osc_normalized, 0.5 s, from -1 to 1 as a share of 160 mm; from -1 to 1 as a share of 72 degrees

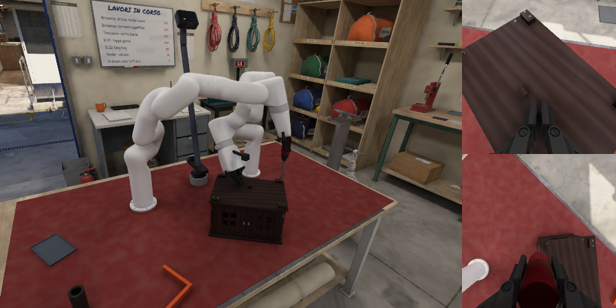R 439 196 362, 23 22 -95, 70 -71 0, 36. L 374 6 207, 58 10 -81, 18 -98 0, 7. Camera 1110 -556 762, -74 52 -42, 55 83 5

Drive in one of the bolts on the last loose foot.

[0.000, 0.000, 0.000, 0.000, 0.000, 0.000, 0.40, 0.000, 0.000, 0.000, 0.000, 0.000, 0.000, 0.81]
